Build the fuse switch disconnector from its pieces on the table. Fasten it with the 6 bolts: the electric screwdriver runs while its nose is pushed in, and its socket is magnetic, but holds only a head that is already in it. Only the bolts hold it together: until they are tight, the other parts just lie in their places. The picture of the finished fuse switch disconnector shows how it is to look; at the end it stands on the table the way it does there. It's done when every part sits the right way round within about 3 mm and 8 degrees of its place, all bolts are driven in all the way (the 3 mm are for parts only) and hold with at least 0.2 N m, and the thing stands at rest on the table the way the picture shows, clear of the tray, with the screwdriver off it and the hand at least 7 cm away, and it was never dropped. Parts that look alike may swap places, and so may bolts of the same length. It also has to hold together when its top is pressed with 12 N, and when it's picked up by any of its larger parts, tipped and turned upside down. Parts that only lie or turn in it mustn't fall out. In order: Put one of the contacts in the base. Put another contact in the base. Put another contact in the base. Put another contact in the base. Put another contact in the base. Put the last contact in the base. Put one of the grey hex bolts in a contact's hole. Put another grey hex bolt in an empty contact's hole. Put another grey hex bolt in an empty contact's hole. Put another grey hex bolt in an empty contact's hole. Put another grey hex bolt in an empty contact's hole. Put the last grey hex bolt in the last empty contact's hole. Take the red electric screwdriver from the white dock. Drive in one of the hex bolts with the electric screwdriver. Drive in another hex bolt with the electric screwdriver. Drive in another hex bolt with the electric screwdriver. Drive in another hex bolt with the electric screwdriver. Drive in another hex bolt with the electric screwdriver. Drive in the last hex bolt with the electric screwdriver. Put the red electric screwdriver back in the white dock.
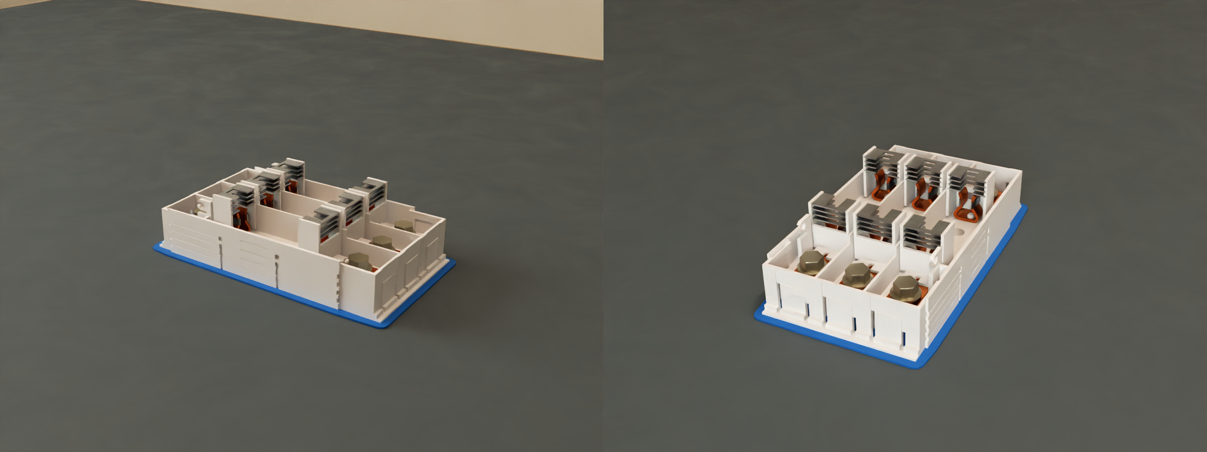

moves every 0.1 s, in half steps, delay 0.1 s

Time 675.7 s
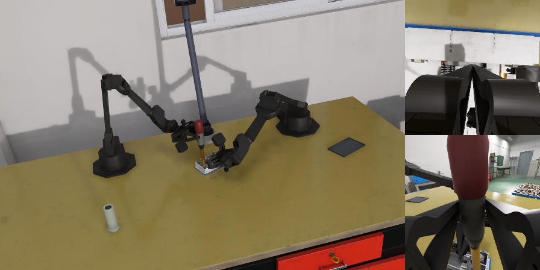C530 R476734660581499442442496419031 L479770666447548570420499440000

hold
hold
hold
hold
hold
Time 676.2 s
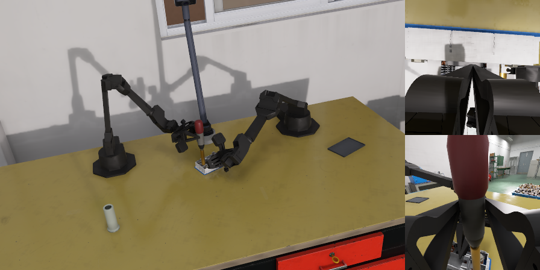C530 R476734660581499442442496419031 L479770666447547570420499440000

hold
hold
R496520497503502504500
R498500500502500500500
R502482500503500496500
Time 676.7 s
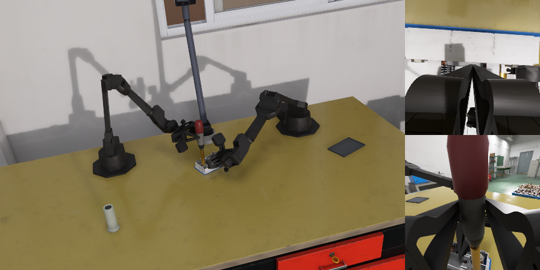C530 R476734660581499442442496419031 L479770666447547570420499440000

R502476500501500494500
R504472499
R504470499501502492500
R504464497
R503462496501502490500
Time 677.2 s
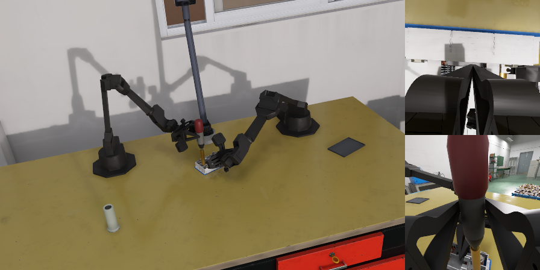C530 R476733660581499441441496419031 L479770666447547570420499440000

R502460498
R498462500
R496468501499500492500
R498480502497500494500
R499490504496500497500
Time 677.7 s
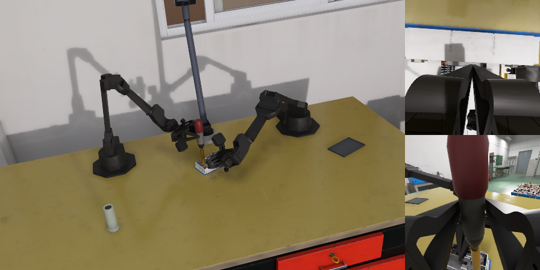C530 R476733659580500441441497420031 L479770666447547570420499440000

hold
R501492504
hold
hold
hold
hold
